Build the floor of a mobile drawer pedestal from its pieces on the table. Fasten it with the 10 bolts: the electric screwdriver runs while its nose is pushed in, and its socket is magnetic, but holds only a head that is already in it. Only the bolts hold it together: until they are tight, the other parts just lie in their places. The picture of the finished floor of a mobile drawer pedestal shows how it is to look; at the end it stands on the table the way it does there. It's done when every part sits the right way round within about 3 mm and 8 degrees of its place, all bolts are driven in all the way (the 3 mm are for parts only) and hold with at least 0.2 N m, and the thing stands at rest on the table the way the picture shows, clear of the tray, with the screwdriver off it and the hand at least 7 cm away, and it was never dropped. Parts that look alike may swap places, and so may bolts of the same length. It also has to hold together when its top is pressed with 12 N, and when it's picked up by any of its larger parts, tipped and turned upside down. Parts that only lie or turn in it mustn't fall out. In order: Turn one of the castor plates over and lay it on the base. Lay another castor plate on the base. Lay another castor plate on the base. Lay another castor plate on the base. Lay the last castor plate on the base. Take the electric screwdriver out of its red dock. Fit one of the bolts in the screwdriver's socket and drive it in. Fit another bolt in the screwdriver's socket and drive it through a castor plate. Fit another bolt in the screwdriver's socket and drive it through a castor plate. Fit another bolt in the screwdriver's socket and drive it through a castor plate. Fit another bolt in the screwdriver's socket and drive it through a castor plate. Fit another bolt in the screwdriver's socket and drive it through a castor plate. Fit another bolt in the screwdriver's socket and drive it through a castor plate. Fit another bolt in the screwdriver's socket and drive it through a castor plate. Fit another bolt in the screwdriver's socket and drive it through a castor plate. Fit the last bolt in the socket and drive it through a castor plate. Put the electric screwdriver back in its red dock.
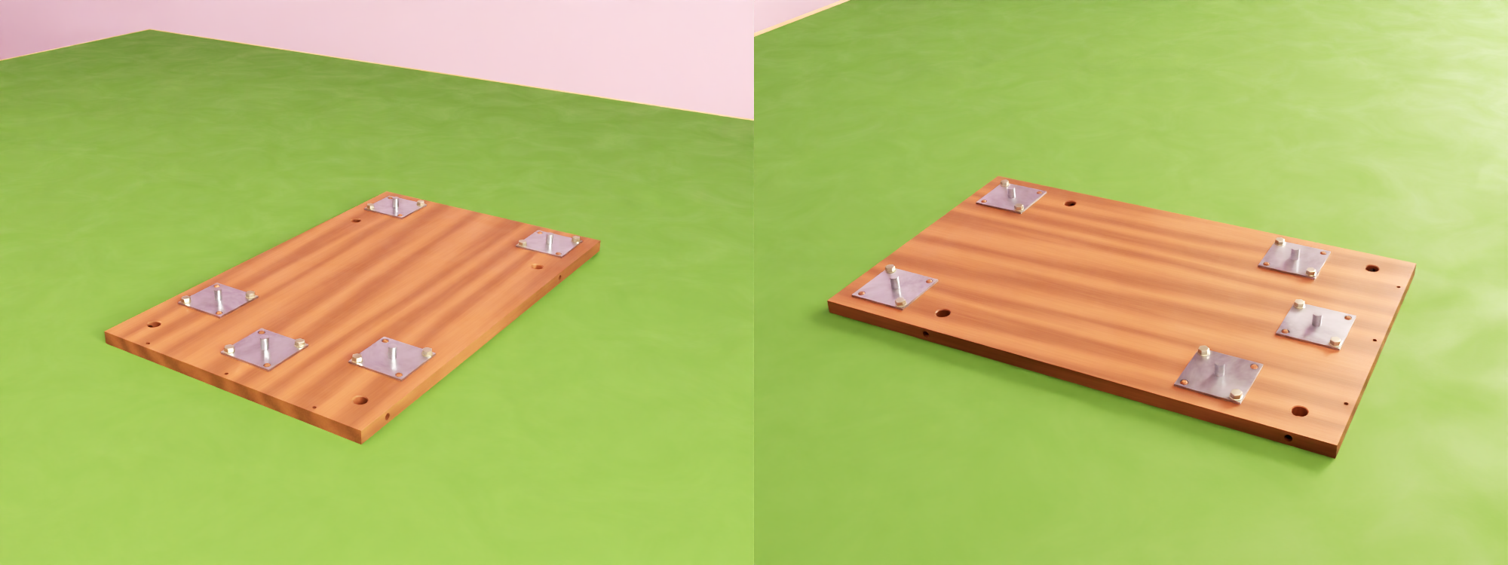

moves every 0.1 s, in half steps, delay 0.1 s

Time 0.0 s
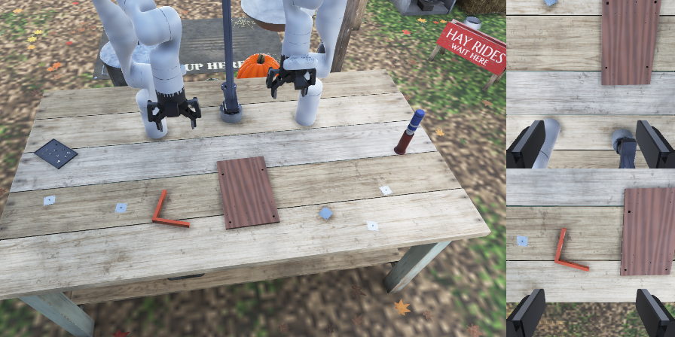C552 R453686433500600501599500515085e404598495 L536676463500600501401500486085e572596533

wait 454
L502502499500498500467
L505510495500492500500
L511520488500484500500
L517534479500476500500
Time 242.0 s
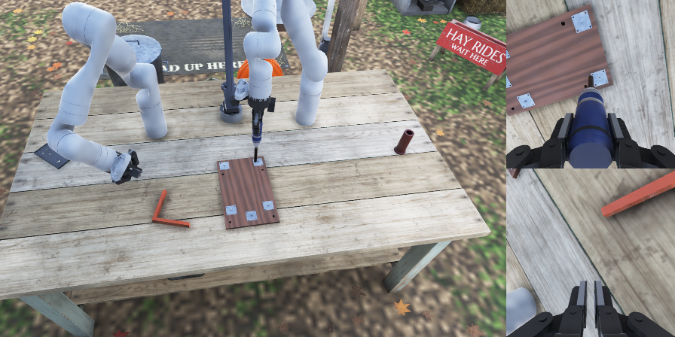C552 R405749441533587536453548426007e405617454 L514718469501600499516501599034e520610543

R401494518508554529500
R400498522508556527500
R401502526507556525500
R403506532507556525500
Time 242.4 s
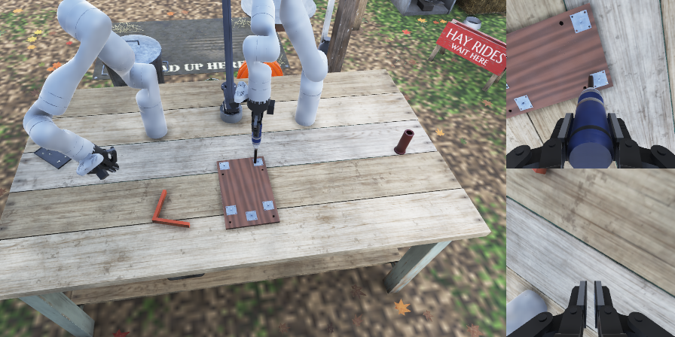C552 R383748446529591529419539457007e401616455 L514720469501600499516500599034e518610542

R404506536507554523500
R405506538506554521500e473510491
R407506539506556521500
R410508540504554520500
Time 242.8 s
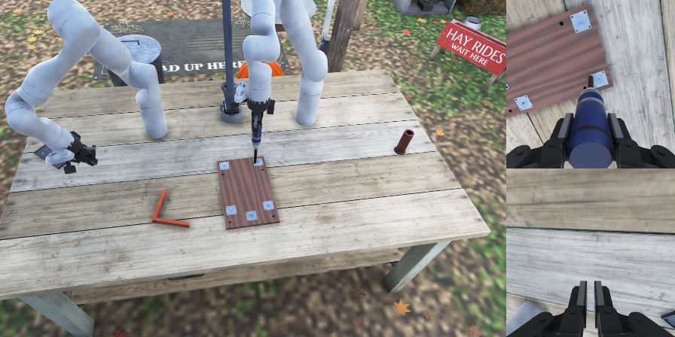C552 R362749454524594523403526497007e395618454 L514720469501600499516500599034e518610542

R409512545503552518500
R411512546502552516500
R412512548502550516500e449522490
R412512548502548514500
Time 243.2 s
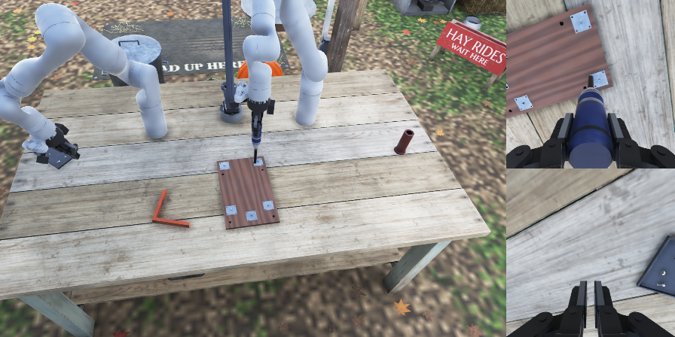C552 R343751463520597517408513536007e385621453 L514720469501600499516500599034e518610542

R416514549501546512500
R418514548501544510500
R421518545501540510500
R426522540499536511500
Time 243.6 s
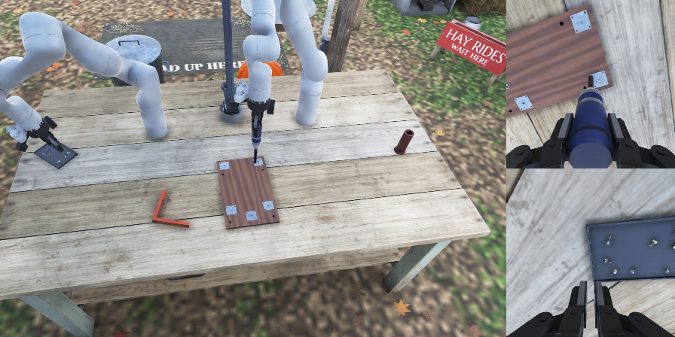C552 R327753472517598512423505563007e372627452 L514720469501600499516500599034e518610542

R439526534500534508500
R457530523500532506500e457534494
R476536511500528506500
R489532505499524504500
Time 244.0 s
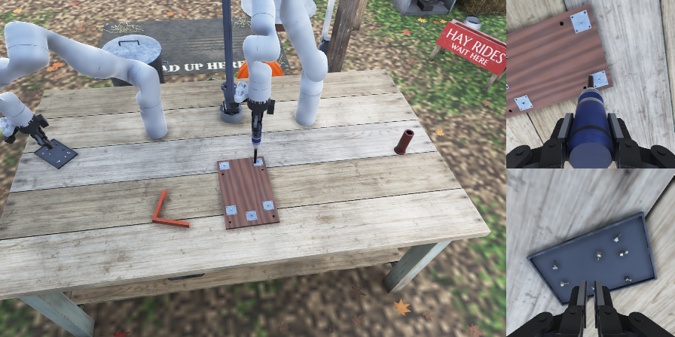C552 R312759481513599508445501583007e360633452 L514720469501600499516500599034e518610542

R498524499499520504500
R499512498499512504500
hold
hold
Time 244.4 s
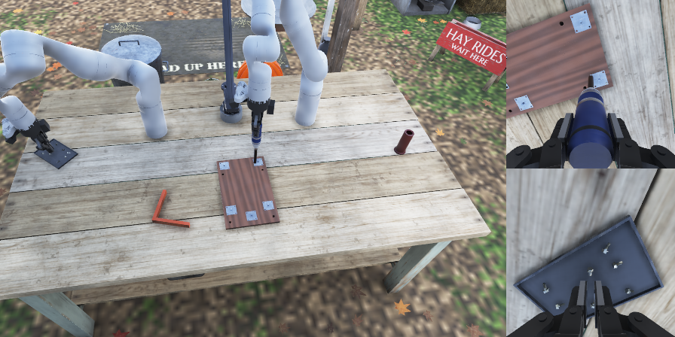C552 R310765481512599506457500590007e357637451 L514720469501600499516500599034e518610542

hold
hold
hold
hold
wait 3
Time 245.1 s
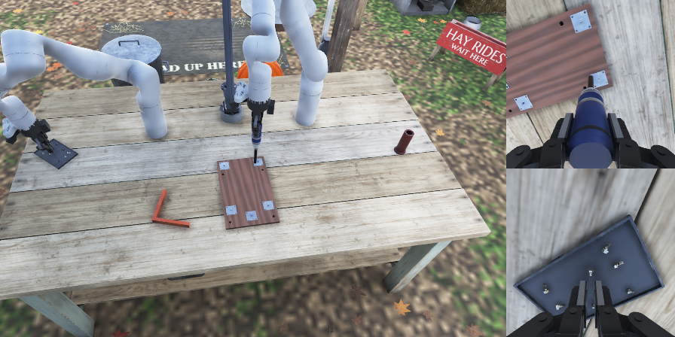C552 R311765481511599506457500590007e357637451 L514720469501600499516500599034e518610542

hold
hold
hold
hold
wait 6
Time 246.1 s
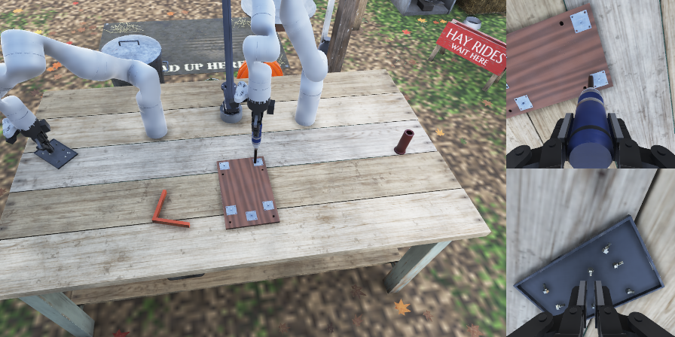C552 R311765481511599506457500590007e357637451 L514720469501600499516500599034e518610542

hold
hold
hold
hold
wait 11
